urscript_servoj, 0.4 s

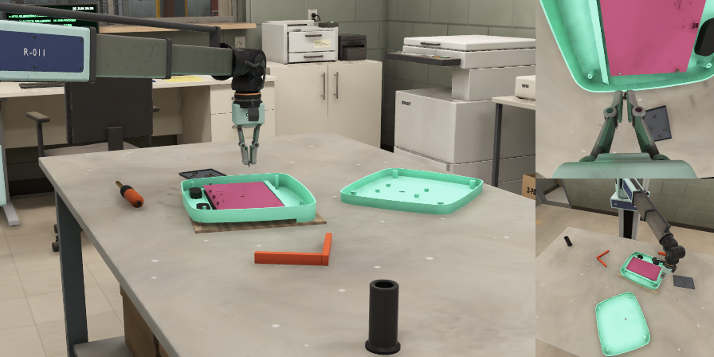R joints -33 84 199 199 -1 -83 -44, 764 459 84, 0 0 -100, -98 22 0, 6. Torso joints 675. Base. Camera 56 -1239 473, 40 89 -23, 91 -41 -1
servoj([-0.5772, 1.4602, 0.199, 0.199, -0.0174, -1.4573, -0.7707])
rq_move(239)
set_torso([0.675])
set_base([0.000, 0.000, 0.0000])

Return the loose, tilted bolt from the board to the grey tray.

servoj([-0.6840, 1.4488, 0.226, 0.226, -0.0178, -1.4460, -0.6636])
rq_move(255)
set_base([0.000, 0.000, -0.0004])
